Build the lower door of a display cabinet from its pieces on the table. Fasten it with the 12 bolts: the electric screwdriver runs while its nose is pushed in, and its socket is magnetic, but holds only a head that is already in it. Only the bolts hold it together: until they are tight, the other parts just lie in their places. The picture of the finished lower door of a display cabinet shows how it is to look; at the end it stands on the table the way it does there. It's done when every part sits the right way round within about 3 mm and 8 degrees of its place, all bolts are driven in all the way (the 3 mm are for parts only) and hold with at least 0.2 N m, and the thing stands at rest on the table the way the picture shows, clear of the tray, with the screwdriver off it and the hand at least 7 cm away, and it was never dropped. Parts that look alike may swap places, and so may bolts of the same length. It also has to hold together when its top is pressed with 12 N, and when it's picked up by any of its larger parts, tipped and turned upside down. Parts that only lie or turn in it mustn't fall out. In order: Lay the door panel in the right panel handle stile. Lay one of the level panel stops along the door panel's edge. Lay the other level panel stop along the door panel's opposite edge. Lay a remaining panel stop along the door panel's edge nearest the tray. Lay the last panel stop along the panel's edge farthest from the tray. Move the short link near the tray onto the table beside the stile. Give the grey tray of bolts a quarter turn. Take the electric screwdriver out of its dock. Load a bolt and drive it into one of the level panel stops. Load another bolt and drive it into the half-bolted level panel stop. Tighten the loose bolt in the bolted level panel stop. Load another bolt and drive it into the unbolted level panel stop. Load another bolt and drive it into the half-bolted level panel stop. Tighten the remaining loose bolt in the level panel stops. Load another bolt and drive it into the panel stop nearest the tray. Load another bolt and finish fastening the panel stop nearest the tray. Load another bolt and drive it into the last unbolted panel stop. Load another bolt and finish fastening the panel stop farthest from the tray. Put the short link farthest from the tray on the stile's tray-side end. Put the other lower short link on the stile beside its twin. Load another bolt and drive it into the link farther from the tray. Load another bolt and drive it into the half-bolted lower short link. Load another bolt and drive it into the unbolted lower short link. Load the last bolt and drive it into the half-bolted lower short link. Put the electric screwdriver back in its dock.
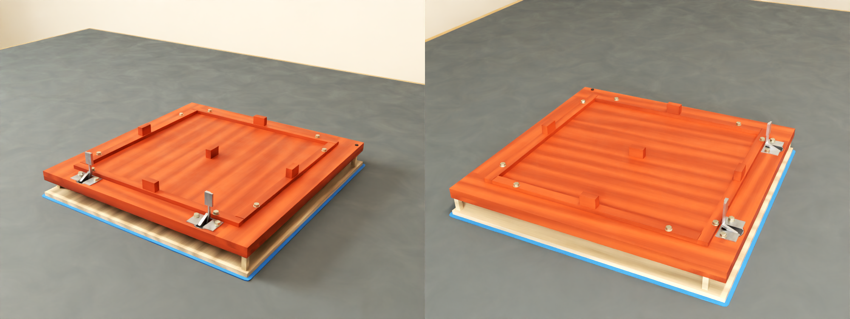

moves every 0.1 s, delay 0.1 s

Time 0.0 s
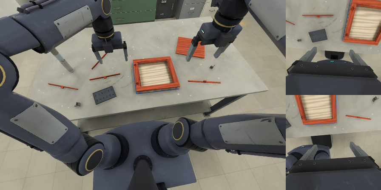C562 R561582332500600501599500515110e573531255 L466600345500600500599500516110e433533275

R500499499 L500499499
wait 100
R501501500500500500496 L499498499
R506506505500499500500 L499489498
R513512512500497500487 L497482497
R520518520500495500500 L488485493
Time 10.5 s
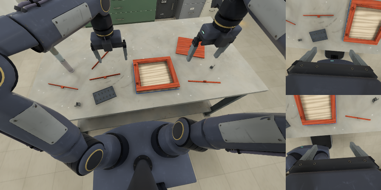C562 R564585335500600501598500518098e574531258 L465596345500600500599500516110e433532274

R525522525500494500491 L476493488
R528524528501494500500 L465501483
R529525528501494500491 L461507479
R531526528501494499500 L458510478
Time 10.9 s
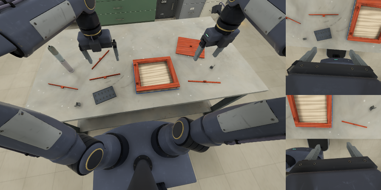C562 R576595347500600501596500526080e576532269 L452596338500600501599500516110e426531264

R530525528501494499491 L459510478
R530524528501494500500 L459509478
R531525528500494500492 L457509478
R529525528500494499500 L459509480
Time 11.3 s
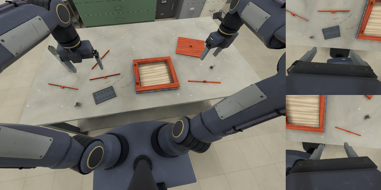C562 R589607360500600500594500535063e580536283 L434600329500600501599500516110e421531253

R529526529501494499491 L459509480
R529526528501494500500 L462508481
R529526528501494500491 L468507482
R530526529501493500500 L475505486
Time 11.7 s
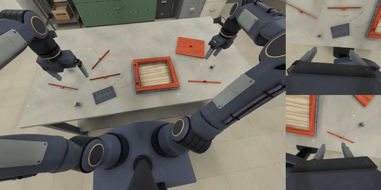C562 R602619373500600501590500544045e585545298 L418604321500600500599500516110e419531244

R530524528501494500492 L484503492
R530524528501494499500 L492502495
R528524527501494499492
R526522526501494500500
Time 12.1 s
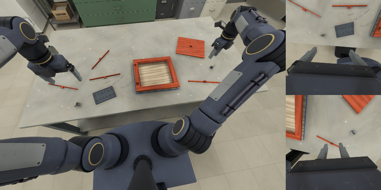C562 R617631387500600501585500553029e590558311 L414605319500600500599500516110e419531242

R524520523500495500497
R518515517500496499500
R511510511 L499499499
R505503504501499500500
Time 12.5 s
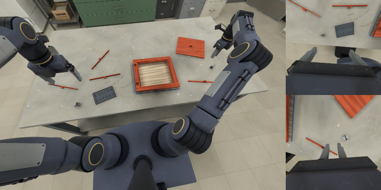C563 R624637393500600501582499557026e593572321 L414605319500600500599500516110e419531242

hold
hold
R499499500
hold
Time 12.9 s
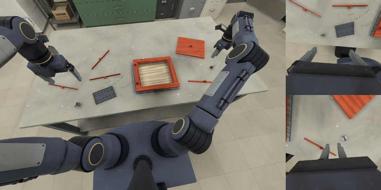C562 R624637394500600501582499558026e593573321 L413605319500600500599500516110e419531242

hold
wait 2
B499496504
B496488511
B493479518
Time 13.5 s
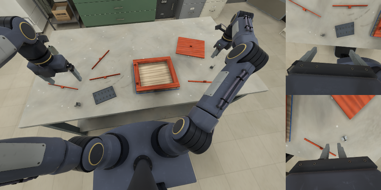C563 R624637394500600501582499558026e594573321 L414605319500600500599500516110e420531242

B491471525
B489464532
B487456539
B485451544
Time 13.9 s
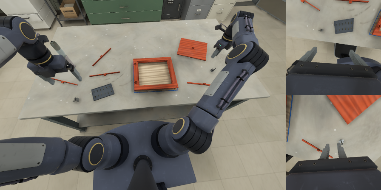C562 R624637394500600501582499558026e593573321 L414605319500600500599500516110e419531242

B484445550
B483441553
B482436557
B482434558
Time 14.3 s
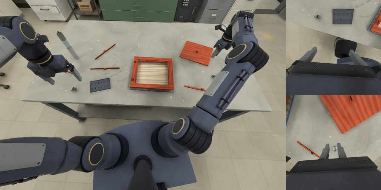C562 R624637394500600501582499558026e595573323 L414605319500600500599500516110e423531240

B482433559
B482434559
B482435559
B482436557
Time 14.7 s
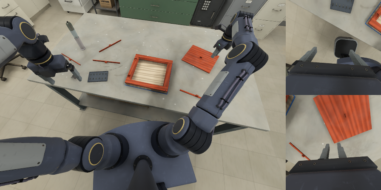C562 R624637394500600501582499558026e594573323 L413605319500600500599500516110e422531240

B482439554
B484444549
R498498499 B485448546
B487455540
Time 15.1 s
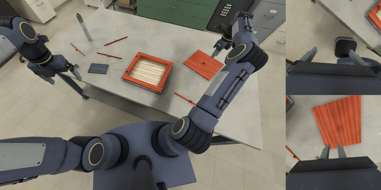C562 R624637394500600501582499558026e594573323 L413605320499600500599500516110e421531241

B488461536
B491469528
B493477520
B495485514
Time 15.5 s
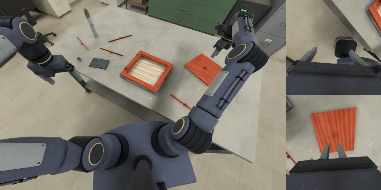C562 R624637394500600501582499558026e592573321 L413605319500600500599500516110e418531243

hold
L498501501 B500499501
hold
hold
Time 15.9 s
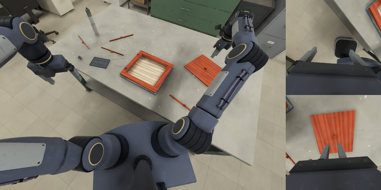C563 R624637394500600501582499558026e593573321 L414605320500600500599500516110e419531243

hold
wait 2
R500500499
hold
hold
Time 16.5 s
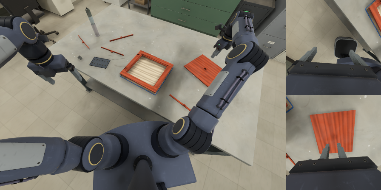C562 R624637394500600501582499558026e593573321 L414605320500600500599500516110e419531243

hold
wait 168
R500505499
R501516499
R502529499
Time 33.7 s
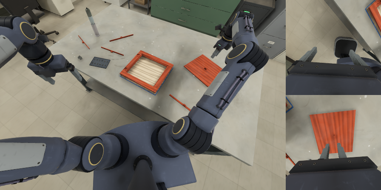C562 R624639394500600501582499558026e593573322 L414605320500600500599500516110e419531243

R502539498
R502543498
R503543499
R503534499
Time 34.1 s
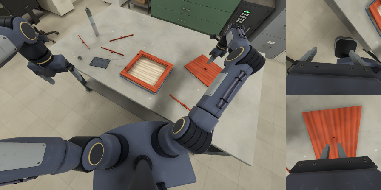C562 R625656393500600501582500558026e596580323 L414605320500600500599500516110e419531243

R501526499
R500519500
R500515500
R500510499
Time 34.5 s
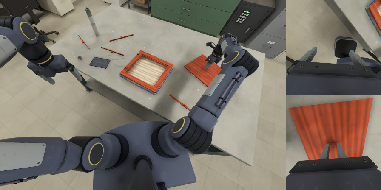C562 R626668394500600501582500558026e597585325 L414605320500600500599500516110e419531243

R500503499
hold
R499499499500499499474
hold
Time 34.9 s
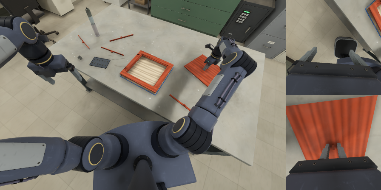C562 R626670394500600501582499558026e597585325 L414605319500600500599500516110e419531243

R500499499500500500500
hold
hold
hold
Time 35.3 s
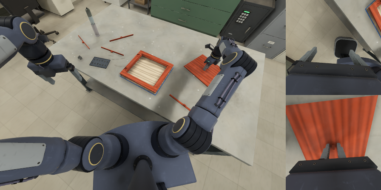C562 R626670393500600501582499558008e597585325 L414605319500600500599500516110e419531243

hold
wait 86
R499495499
R499485499
R500472500
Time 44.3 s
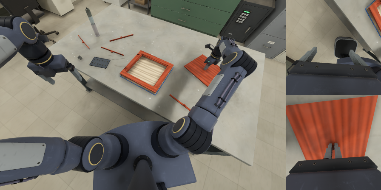C562 R625669393500600501581499558008e596584324 L414605319500600500599500516110e419531243

R500459501
R496454501500502500500
R490457499500505500500
R482466497500510500500
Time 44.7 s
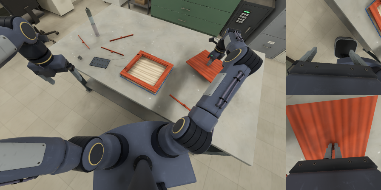C562 R624651393500600501584499555008e594576322 L414605319500600500599500516110e419531243

R472475497501516500500
R463484496500520500500
R456491495500523500500
R453496495500525500500
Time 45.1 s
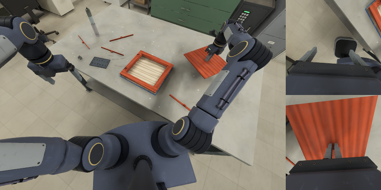C562 R609645392501600501596499529008e588564319 L414605320500600500599500516110e419531243

R452497494500526500500
R452497494500526500500
R451497494500526500500
R452497494500525500500
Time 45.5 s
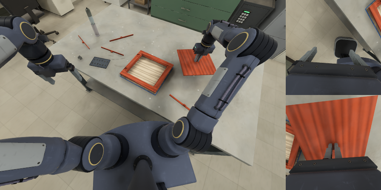C562 R591645390501600500600499494008e579556317 L414605319500600500599500516110e419531243

R451497494500526500500
R452497494500526500500e482490499
R451497493500526501500
R452497493500526501500
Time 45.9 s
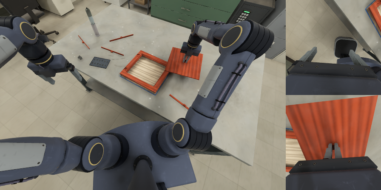C562 R568644387501600500588499452008e571551317 L414605319500600500599500516110e419531243

R452498493500526500500
R452498494500525500500
R452498494500525500500
R453498494500526500500
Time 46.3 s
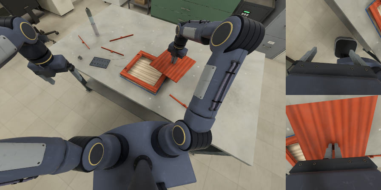C562 R547644384501600499562499422008e560548317 L414605319500600500599500516110e419531243

R453498495500526500500
R453498495500525500500
R456498495500523500500
R463498495501520500500
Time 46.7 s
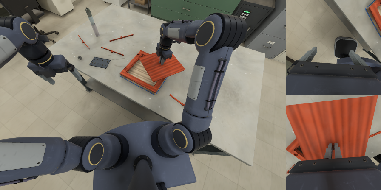C563 R529644382501600499533498406008e548548318 L414605319500600500599500516110e419531243

R474498496501515500500
R483498497500510501500
R494498499
R499498499500501500500
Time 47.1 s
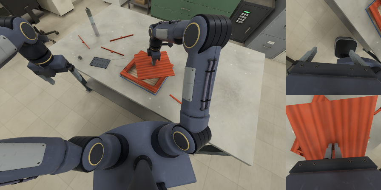C563 R518644381500600499513499401008e543548317 L414605319500600500599500516110e419531242

hold
hold
R501499500
hold
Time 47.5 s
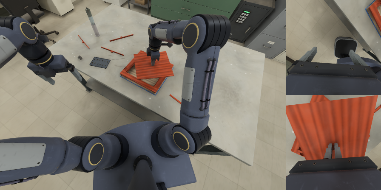C563 R518644381500600499513499401008e542548318 L414605319500600500599500516110e419531242

hold
hold
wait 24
B501503498
B503509493
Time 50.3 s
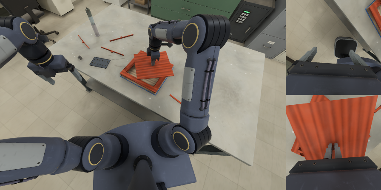C562 R518644381500600499513499401008e542548318 L414605319499600500599500516110e419531242

B506517486
B508525480
B511532475
B514538470
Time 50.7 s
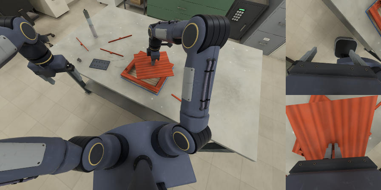C562 R518644382500600499513499401008e542548318 L414605320499600500599500516110e419531243

B516543465
B517548460
B519553456
B521558453
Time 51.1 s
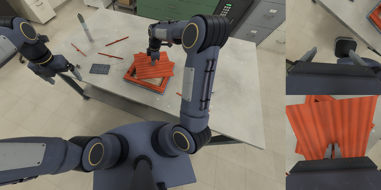C562 R518644382500600499513499401008e542548318 L414605320500600500599500516110e419531243

B523561451
B524563449
B524563448
B524564448
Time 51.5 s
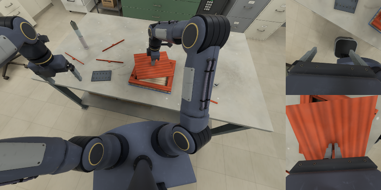C562 R518644382500600499513499401008e545548318 L414605320500600500599500516110e423531241

B524564448
B523562449
B522560451
B521557454
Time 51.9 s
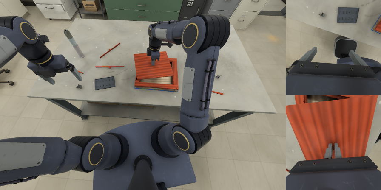C562 R518644381500600499513499401008e545548318 L414605319500600500599500516110e423531241

B520553457
R501498499 B518548461
B515542466
B513536471
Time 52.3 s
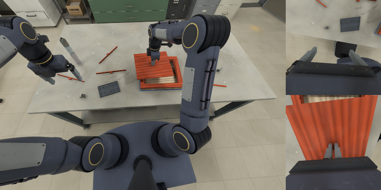C563 R519644381500600499513499401008e543548317 L414606319500600500599500516110e420531242

B511530475
B508524481
B505516487
B503508493
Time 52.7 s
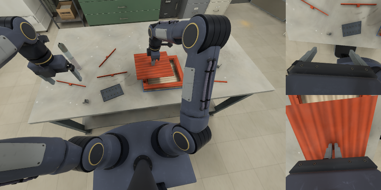C563 R519644381501600499513499401008e543548317 L414606319500600500599500516110e420531242

hold
hold
hold
hold
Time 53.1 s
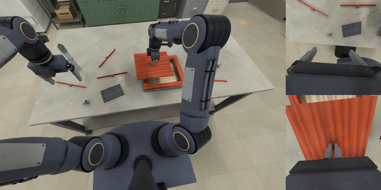C563 R518644381500600499513499401008e542548318 L414605319500600500599500516110e419531242

hold
hold
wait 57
R500503499
R500512500
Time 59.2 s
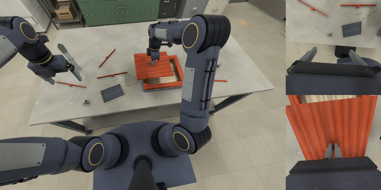C562 R518645381500600499513499401008e542548318 L414605319500600500599500516110e419531243

R500520500
R501525500
R501525499
R501519499
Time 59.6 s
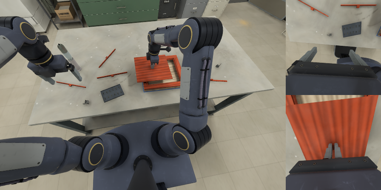C563 R518655382500600499513499401008e541552322 L414605319500600500599500516110e419531242

R500511499
R500503499
hold
R501498499
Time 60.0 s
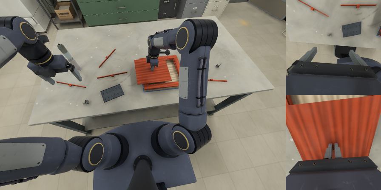C563 R518659382500600499513499401008e540553323 L414605319500600500599500516110e419531242

hold
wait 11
R507499500
R516499501500500499500
R528498501
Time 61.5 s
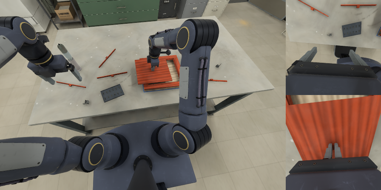C563 R523659382501600499513498401008e542553323 L414605319500600500599500516110e419531242

R536498502499501498500
R536499502
R530500502499500499500
R518502501499500499500
